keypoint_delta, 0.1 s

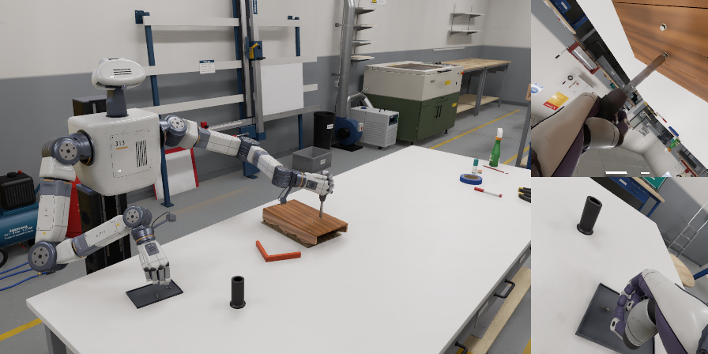R -295 789 1235, 10 100 1, 54 -5 -84, 0, tips 18 38 104, 19 53 105, 6 43 72, -10 40 64, -21 39 58. L 279 624 1719, 67 10 74, -71 -21 67, 0, tips 35 -64 103, 20 -39 66, 6 -37 66, -9 -31 64, -22 -30 63. Base. Camera 815, 1 33 94, 100 -3 0

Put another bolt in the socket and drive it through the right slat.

R500503500t499497502i499506503m500500501r500500501l500500501 L500499500499501500499501500t500499500i500494493m500492494r499490492l499489485 B500500500
